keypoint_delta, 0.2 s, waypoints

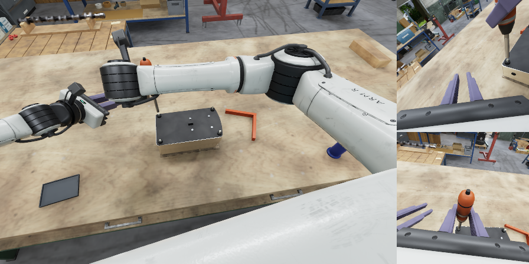R -147 364 449, -6 63 78, 100 0 7, 32. L -288 452 469, 29 51 81, 81 32 -49, 22. Base. Head -16 55. Camera 1357, 0 82 58, 100 0 0

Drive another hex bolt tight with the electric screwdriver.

R500505499531500502469500498 L500500500 B500500500 E500500
